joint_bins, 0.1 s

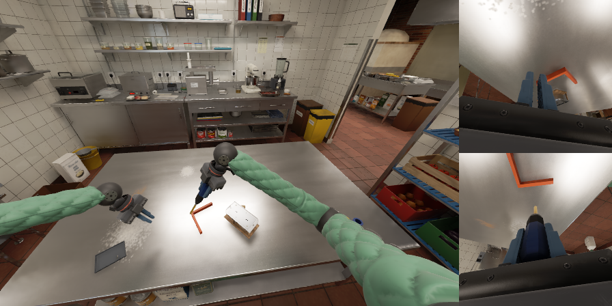R joints 42 26 -48 124 67 -97 135, 596 44 1027, 0 46 -89, -87 -44 -22, 32. L joints 77 71 -104 120 96 -50 102, 587 299 888, -2 -48 -88, 88 -42 21, 9. Torso joints 760. Camera 150 -7 1536, 81 -11 -58, -13 -99 0

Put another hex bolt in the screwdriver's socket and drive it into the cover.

139 138 117 130 133 125 131 52 128 129 128 128 126 125 93 22 128
